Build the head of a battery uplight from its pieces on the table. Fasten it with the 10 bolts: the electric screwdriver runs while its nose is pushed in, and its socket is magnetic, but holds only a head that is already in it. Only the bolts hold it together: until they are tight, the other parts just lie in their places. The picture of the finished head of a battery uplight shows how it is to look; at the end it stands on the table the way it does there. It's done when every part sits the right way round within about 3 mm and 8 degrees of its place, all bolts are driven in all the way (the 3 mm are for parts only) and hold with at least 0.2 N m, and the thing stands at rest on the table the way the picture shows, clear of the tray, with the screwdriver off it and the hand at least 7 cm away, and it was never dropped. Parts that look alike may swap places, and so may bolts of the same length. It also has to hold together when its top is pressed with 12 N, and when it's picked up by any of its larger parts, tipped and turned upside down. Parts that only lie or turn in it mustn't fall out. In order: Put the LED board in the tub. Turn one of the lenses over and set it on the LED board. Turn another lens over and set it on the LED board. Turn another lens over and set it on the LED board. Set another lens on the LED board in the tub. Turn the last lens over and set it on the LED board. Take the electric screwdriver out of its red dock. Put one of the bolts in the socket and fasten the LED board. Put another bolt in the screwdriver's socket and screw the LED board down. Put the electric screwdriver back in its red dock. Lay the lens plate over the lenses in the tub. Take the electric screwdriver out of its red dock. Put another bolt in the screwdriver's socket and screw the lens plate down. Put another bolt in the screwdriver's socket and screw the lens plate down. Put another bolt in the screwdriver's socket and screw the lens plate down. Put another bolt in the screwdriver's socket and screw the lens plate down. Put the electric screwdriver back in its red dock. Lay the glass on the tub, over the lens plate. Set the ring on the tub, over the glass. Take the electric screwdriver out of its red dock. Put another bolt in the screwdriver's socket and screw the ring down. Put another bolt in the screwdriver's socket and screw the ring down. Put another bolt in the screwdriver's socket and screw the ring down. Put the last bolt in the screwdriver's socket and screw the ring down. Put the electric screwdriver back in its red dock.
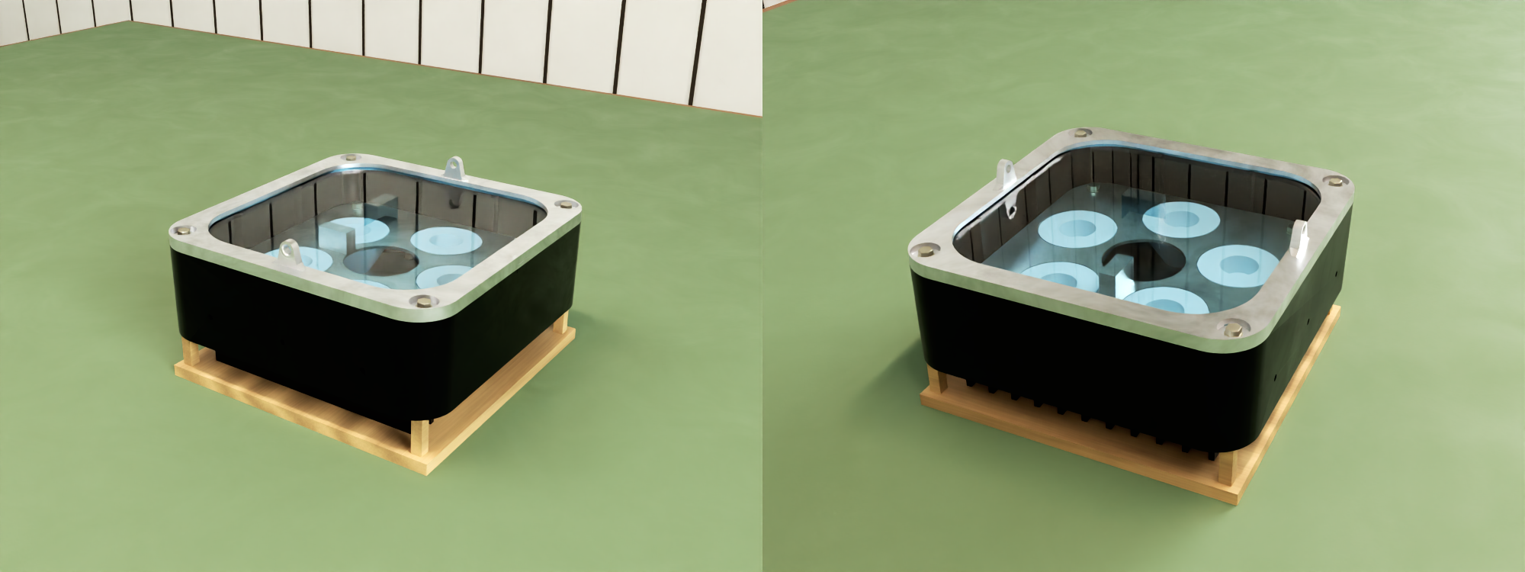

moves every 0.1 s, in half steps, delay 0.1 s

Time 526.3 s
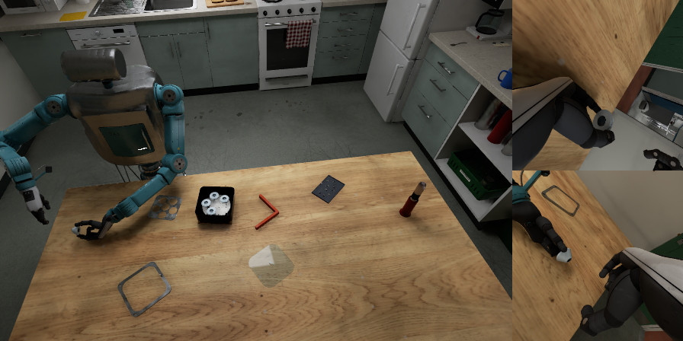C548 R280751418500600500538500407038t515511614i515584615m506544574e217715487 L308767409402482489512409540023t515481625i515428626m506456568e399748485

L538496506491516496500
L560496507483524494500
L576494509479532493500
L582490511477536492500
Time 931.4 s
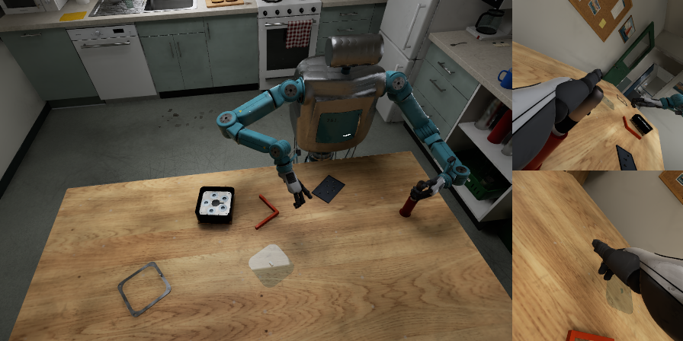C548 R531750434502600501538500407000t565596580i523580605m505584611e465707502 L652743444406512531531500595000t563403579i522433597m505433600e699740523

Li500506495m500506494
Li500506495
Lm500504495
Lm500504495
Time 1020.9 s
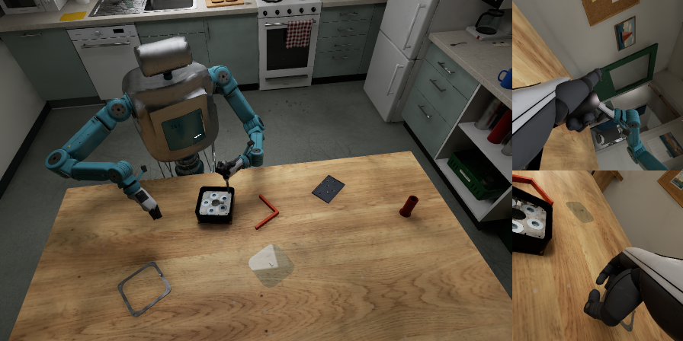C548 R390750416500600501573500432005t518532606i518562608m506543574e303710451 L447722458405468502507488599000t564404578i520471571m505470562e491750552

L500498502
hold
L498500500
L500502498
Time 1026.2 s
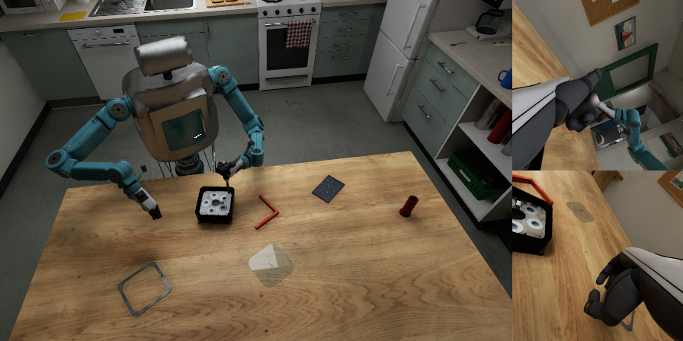C548 R390750416500600500573500432005t518532606i518562608m506543574e303710451 L447722458405468502506488599000t564404578i520470571m505470562e490750552

hold
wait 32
L502500500
L506500500501500502500
L511500497503500505500
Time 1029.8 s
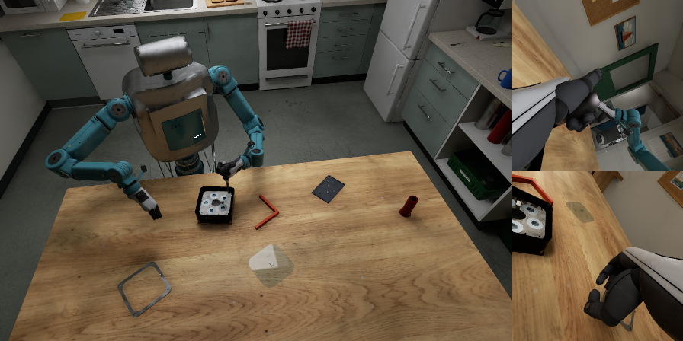C548 R390750416500600500573500432005t518532606i518562608m506543574e303710451 L447722458405468502506488599000t564404578i520470571m505470562e490750552

L517498492504500509500
L523498491505500514500
L523500491505500514500
L518500492504500509500
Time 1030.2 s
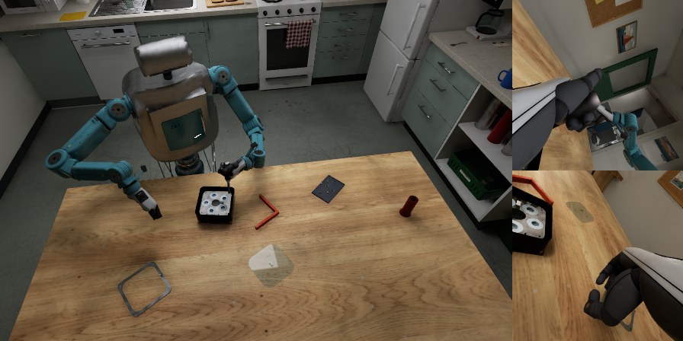C548 R390750416500600500573500432005t518532606i518562608m506543574e303710451 L451722456408461501507486599000t565404578i521470571m505470562e490750551

L505502497501500502500
L491502504497500495500
L480504507495500488500
L477504509495500486500
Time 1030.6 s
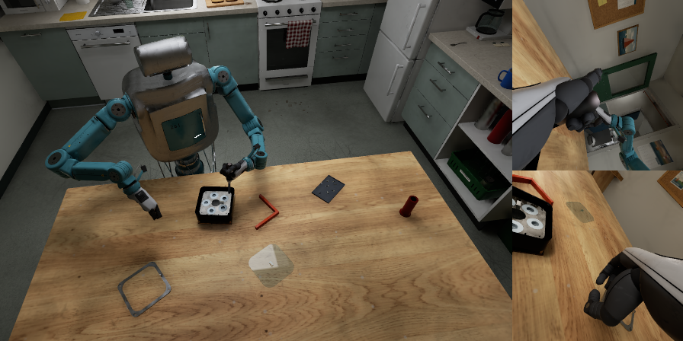C548 R390750416500600500573500432005t518532606i518562608m506543574e303710451 L452721456409459501508485599000t565404578i521470571m505470562e489750551

L480504507495500488500
L486504507496500491500
L493504504
hold
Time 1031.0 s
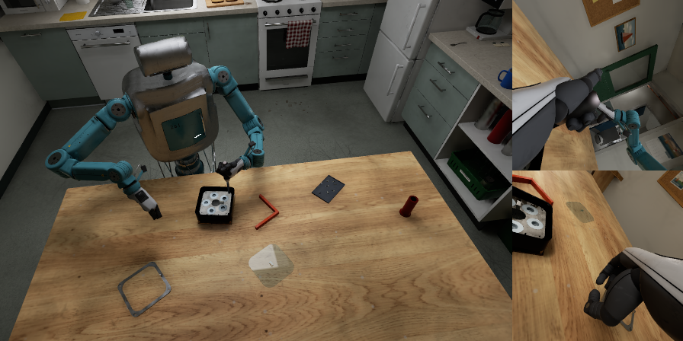C548 R390750416500600500573500432005t518532606i518562608m506543574e303710451 L448722458405467502507488599000t565404578i521470571m505470562e490750552

L500502500
L500502500500500500500
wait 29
L502500500
L502496499
L502494499
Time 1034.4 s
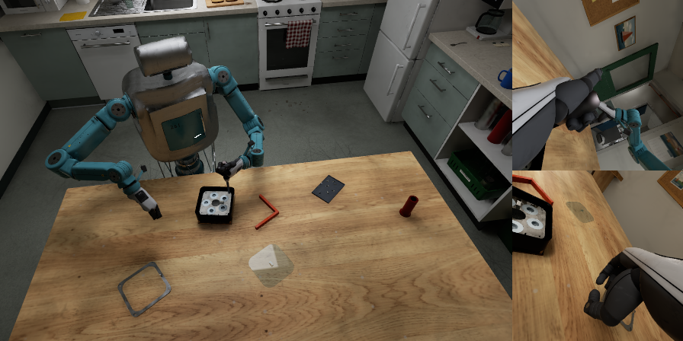C548 R390750416500600500573500432005t518532606i518562608m506543574e303710451 L447723458405468502506488599000t565404578i521470571m505470562e490750552

L502488500
L502484500
L500484500
L500488500
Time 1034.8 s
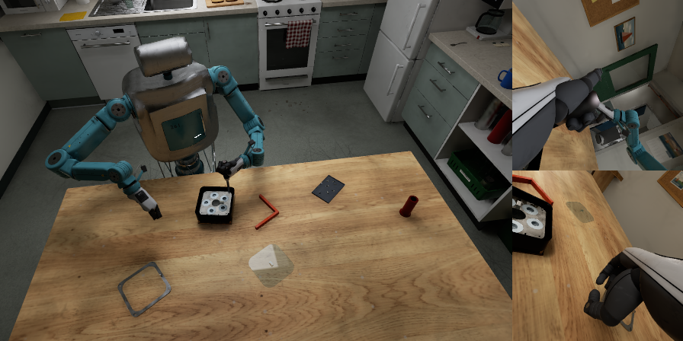C548 R390750416500600500573500432005t518532606i518562608m506543574e303710451 L448721458405468502506488599000t564404578i521470571m505470562e491750552

hold
L500498500
hold
hold
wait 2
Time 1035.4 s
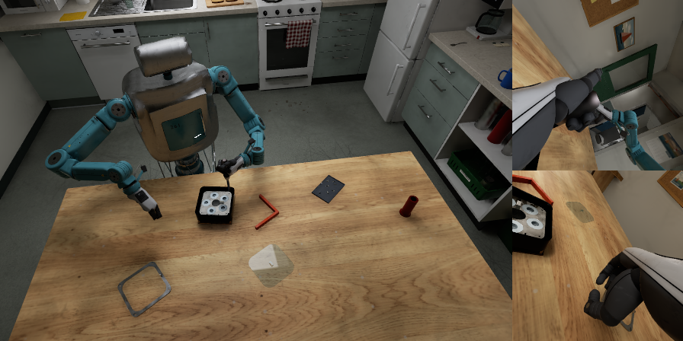C548 R390750416500600500573500432005t518532606i518562608m506543574e303710451 L448719458405468502506488599000t564404578i521470571m505470562e491749551

hold
hold
hold
hold
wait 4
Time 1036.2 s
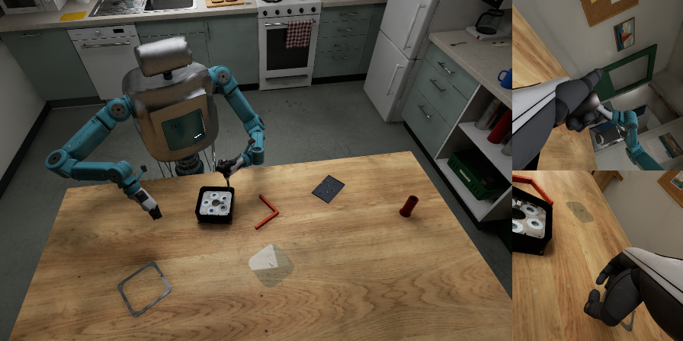C548 R390750416500600500573500432005t518532606i518562608m506543574e303710451 L448719458405468502506488599000t564404578i521470571m505470562e491749551

hold
hold
hold
hold
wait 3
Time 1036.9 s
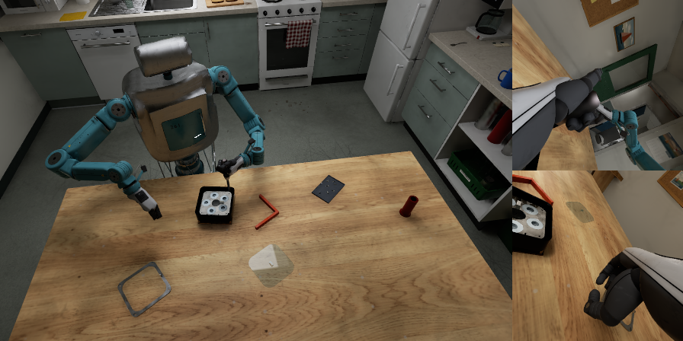C548 R390750416500600500573500432005t518532606i518562608m506543574e303710451 L448719458405468502506488599000t564404578i521470571m505470562e491749551

hold
hold
hold
hold
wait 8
